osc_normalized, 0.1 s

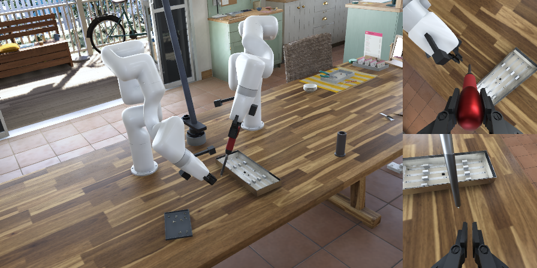R 443 -215 95, 17 61 -77, 97 -24 3, 8. L 452 -88 266, -9 -33 -94, -63 75 -21, 35. Camera 1476 -857 920, -76 46 -46, 55 83 -8

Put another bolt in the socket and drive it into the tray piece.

[0.085, -0.119, -0.007, -0.121, 0.013, 0.030, 0.80, 0.022, 0.025, 0.019, 0.026, 0.023, 0.055, 1.00]
